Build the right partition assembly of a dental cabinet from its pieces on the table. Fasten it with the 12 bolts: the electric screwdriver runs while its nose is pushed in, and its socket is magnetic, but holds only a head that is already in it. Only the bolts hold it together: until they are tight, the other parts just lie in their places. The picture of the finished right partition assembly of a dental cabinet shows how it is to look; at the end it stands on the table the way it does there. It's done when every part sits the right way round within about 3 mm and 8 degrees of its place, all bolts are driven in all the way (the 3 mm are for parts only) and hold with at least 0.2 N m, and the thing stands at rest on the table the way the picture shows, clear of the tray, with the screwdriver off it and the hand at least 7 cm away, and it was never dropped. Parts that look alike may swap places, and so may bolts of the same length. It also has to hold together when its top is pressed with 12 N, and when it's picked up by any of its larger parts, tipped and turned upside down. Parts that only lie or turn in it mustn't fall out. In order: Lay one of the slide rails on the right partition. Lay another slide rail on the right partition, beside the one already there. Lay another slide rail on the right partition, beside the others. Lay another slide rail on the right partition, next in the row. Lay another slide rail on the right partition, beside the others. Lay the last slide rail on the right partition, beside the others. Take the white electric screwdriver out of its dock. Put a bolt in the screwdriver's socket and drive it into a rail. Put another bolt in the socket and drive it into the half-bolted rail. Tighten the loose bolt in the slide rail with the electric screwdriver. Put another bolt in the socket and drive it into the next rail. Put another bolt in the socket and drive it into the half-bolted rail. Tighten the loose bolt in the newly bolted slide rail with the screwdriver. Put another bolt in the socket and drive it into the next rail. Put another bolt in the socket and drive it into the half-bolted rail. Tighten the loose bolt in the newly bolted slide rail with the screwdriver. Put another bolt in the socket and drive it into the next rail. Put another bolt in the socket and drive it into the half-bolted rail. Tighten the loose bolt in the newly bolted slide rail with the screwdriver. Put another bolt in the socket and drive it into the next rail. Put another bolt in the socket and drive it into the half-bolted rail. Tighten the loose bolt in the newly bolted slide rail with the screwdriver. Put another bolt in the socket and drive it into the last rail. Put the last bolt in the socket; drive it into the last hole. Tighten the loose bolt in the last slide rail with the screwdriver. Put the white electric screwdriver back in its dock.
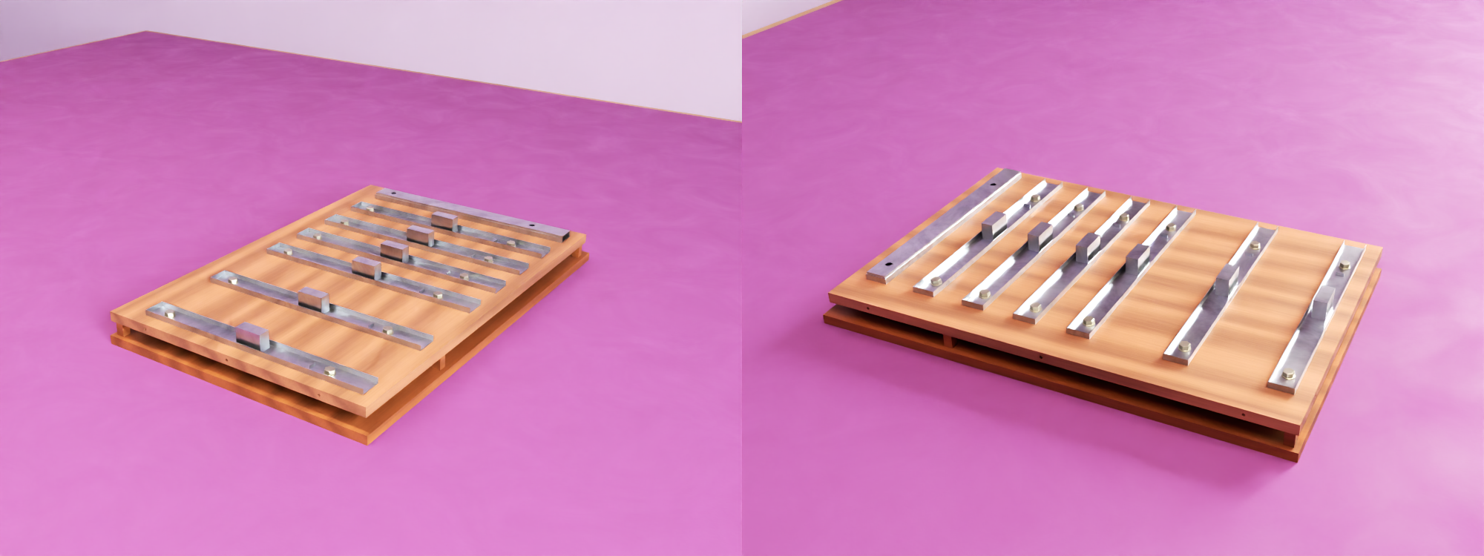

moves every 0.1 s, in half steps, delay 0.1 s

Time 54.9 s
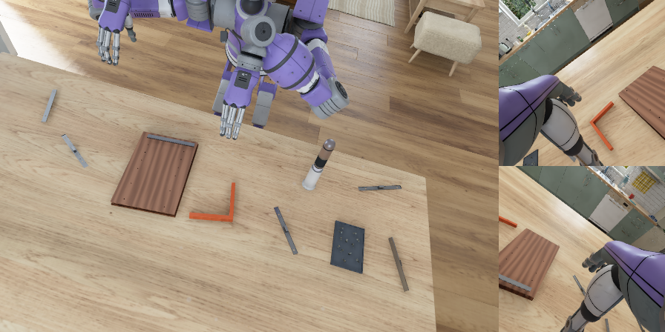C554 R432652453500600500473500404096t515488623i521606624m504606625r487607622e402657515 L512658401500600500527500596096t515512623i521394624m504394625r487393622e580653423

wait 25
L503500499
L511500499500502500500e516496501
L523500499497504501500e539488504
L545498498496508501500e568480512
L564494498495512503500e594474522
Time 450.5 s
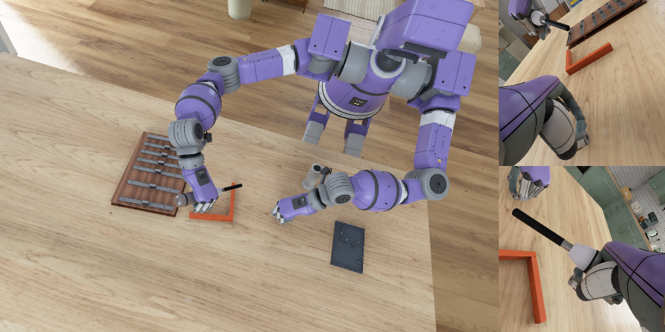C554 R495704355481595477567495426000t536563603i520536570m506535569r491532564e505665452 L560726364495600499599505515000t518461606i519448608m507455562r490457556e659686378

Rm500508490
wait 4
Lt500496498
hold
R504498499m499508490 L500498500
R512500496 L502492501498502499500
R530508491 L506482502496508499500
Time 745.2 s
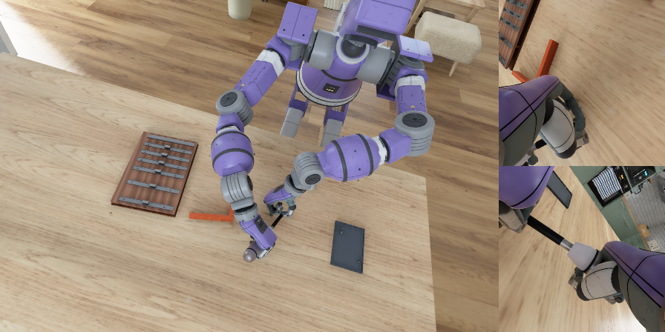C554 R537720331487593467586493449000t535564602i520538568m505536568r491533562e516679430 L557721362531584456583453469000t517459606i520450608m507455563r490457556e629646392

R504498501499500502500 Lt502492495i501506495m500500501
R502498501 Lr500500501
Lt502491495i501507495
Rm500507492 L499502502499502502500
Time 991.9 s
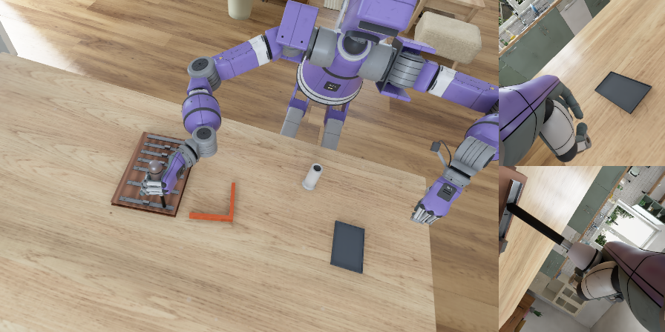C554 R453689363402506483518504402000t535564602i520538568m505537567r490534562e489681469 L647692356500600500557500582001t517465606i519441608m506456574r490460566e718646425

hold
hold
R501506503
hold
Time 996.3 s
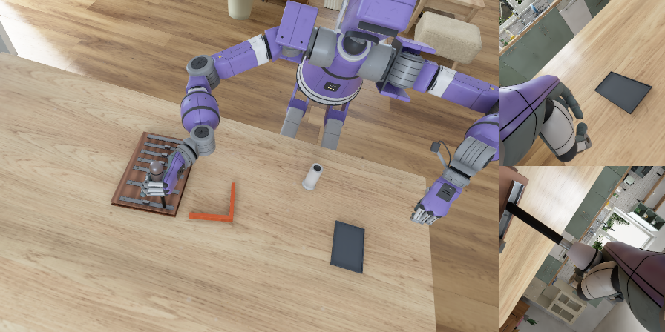C554 R453688361403505477523505403000t535564602i520538568m505537567r491534562e489680470 L647692355500600500557500582001t517465606i519441608m506456574r490460566e718646425

hold
hold
hold
Ri501508489
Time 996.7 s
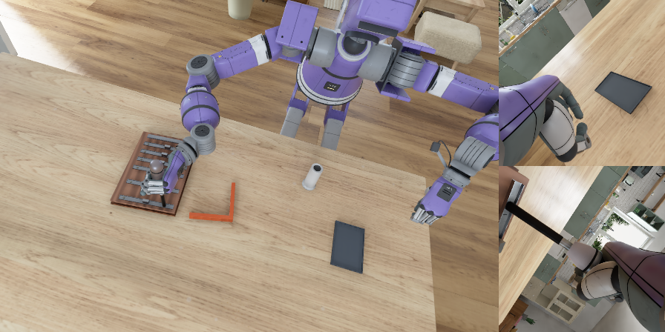C554 R453687362403505477523505403000t535564602i520538568m506537567r491534562e488680470 L647692355500600500557500582001t517465606i519441608m506456574r490460566e718646425

R500498500
R500500500
R500504500
R502506501
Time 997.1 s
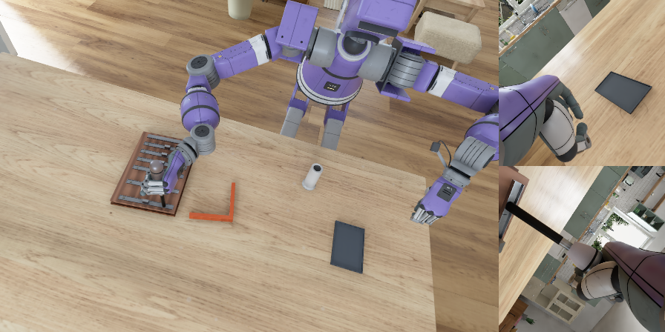C554 R453688361403504477523505403000t535564602i520538568m506537567r491534562e489680470 L647692355500600500557500582001t517465606i519441608m506456574r490460566e718646425

R502504501
R500506500
R500506500
R500508500
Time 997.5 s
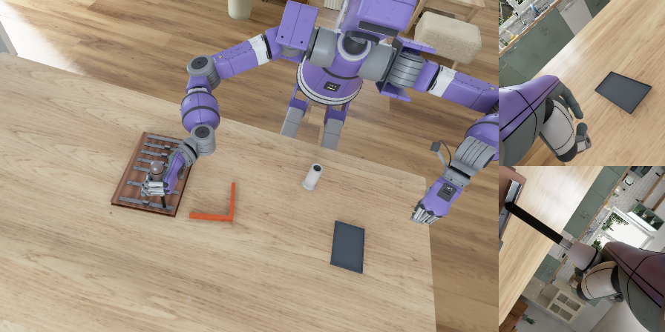C554 R453688361403505477523505403000t535564602i520538568m505537567r491534562e489680470 L647692356500600500557500582001t517465606i519441608m506456574r490460566e718646425

R499510502501500498500
Ri501508489
R500506500
hold
hold
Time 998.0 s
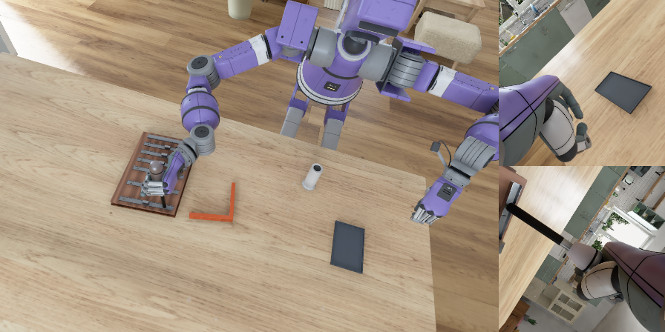C554 R453688362403506477523504403000t535564602i520538568m505537567r491534562e489680470 L647692356500600500557500582001t517465606i519441608m506456574r490460566e718646425

hold
R499506502500502500500
hold
R500506500502504501500
hold
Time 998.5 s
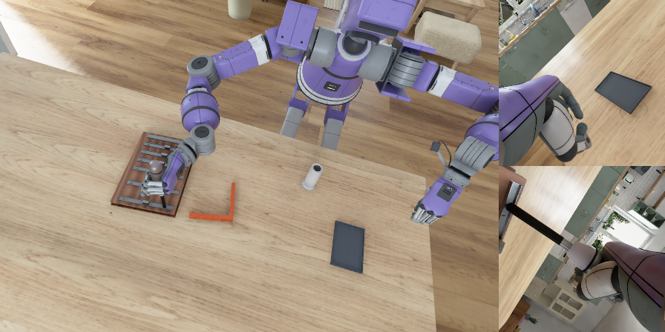C554 R453688362403506479522504402000t535564602i520538568m505537567r491534562e489681470 L647692356500600500557500582001t517465606i519441608m506456574r490460566e718646425

hold
hold
R503502499
R504498499
R504492499
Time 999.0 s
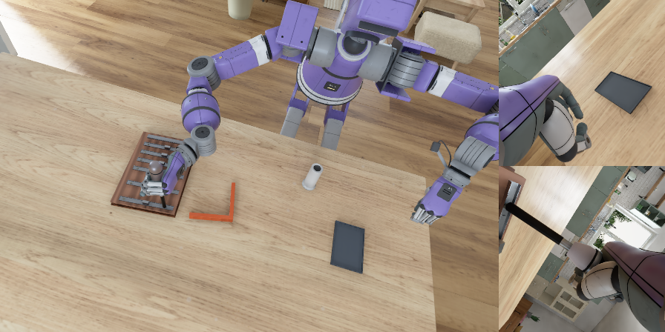C554 R453688362402506479521505402000t535564602i520538568m505537567r491534562e489681469 L647692356500600500557500582001t517465606i519441608m506456574r490460566e718646425

R504486501
R502484501
hold
hold
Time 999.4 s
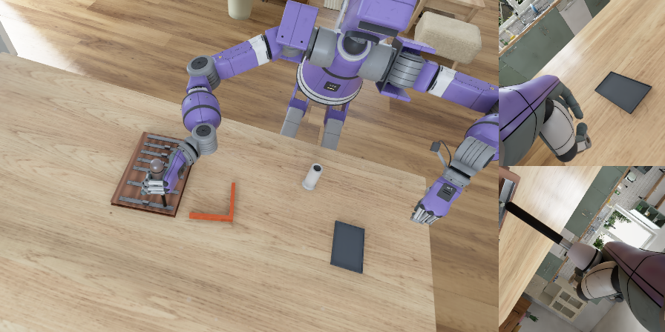C554 R454686362402506479521505402000t535564602i520538568m505537567r491534562e489680469 L647692356500600500557500582001t517465606i519441608m506456574r490460566e718646425

hold
R500498500
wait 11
Ri500508489
hold
hold
Rr500508494
Ri501508489
hold
hold
Rr499508493
hold
hold
hold
hold
Ri502508489
hold
hold
hold
hold
hold
Ri501508489
hold
hold
R500494500
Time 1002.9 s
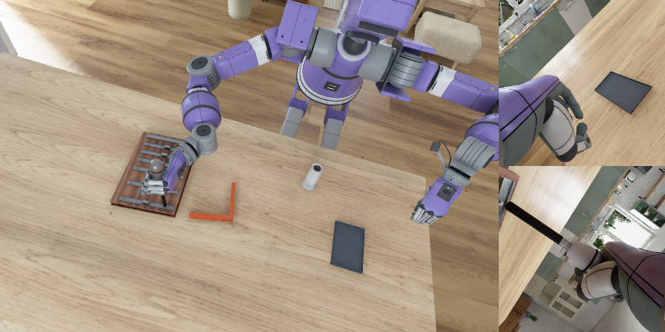C554 R454686362402506479521505402000t535564602i520538568m506537567r491534562e489680469 L647692355500600500557500582001t517465606i519441608m506456574r490460566e718646425

R500488500
R500470500
R500452500
R500432500
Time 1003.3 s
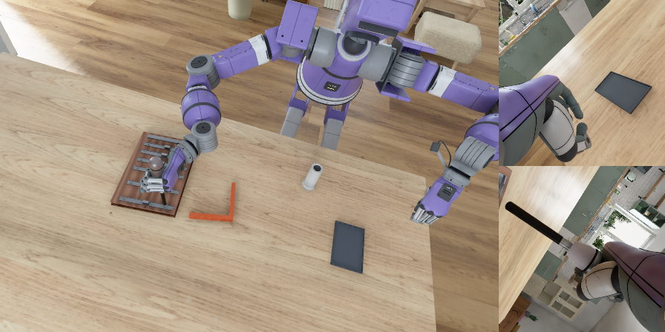C554 R454680361402505479521505402000t535564602i520538568m506537567r491534562e488678469 L647692355500600500557500582001t517465606i519441608m506456574r490460566e718646425

R502422501
R502422501e492466493
R503432499
R500452500i500508489
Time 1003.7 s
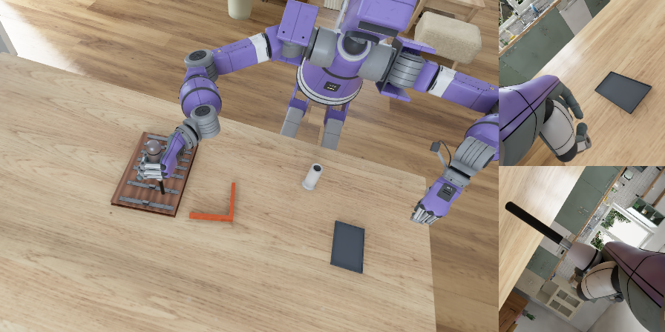C554 R454665361402506479521505402000t535564602i520538568m506537567r491534562e487672467 L647692356500600500557500582001t517465606i519441608m506456574r490460566e718646425

R498470499
R497486501
hold
hold
